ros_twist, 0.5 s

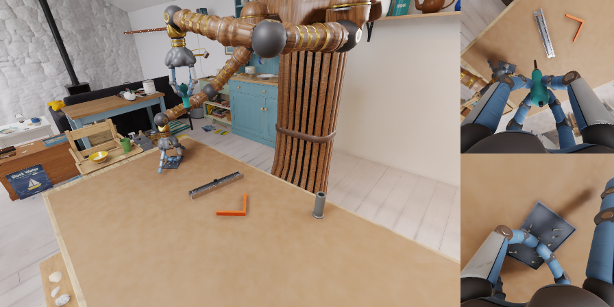R 590 -517 14, -3 5 -100, 46 -89 -6, 4, tips 0 -12 162, 146 0 158, 0 12 163, -146 0 157. L 606 -217 503, 2 -1 -100, -19 98 -2, 28, tips 0 24 178, 19 -5 177, -8 -24 178, -29 5 179. Base. Camera 1161 658 737, -59 -65 -49, -71 70 -7

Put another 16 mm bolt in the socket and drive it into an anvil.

right_twist: {linear: {x: 0.000, y: 0.000, z: -0.021}, angular: {x: 0.00, y: 0.00, z: 0.00}}
right_gripper: {position: 0.004}
right_thumb: {thumb_x: 0.000, thumb_y: 0.000, thumb_z: 0.000}
right_index: {index_x: 0.000, index_y: 0.000, index_z: 0.000}
right_middle: {middle_x: 0.000, middle_y: 0.000, middle_z: 0.000}
right_ring: {ring_x: 0.000, ring_y: 0.000, ring_z: 0.000}
left_twist: {linear: {x: 0.000, y: 0.000, z: 0.000}, angular: {x: 0.00, y: 0.00, z: 0.00}}
left_gripper: {position: 0.014}
left_thumb: {thumb_x: -0.002, thumb_y: 0.001, thumb_z: 0.000}
left_index: {index_x: 0.002, index_y: 0.005, index_z: 0.001}
left_middle: {middle_x: 0.002, middle_y: 0.000, middle_z: 0.000}
left_ring: {ring_x: 0.006, ring_y: -0.006, ring_z: -0.007}
cmd_vel: {linear: {x: 0.000, y: 0.000}, angular: {z: 0.000}}
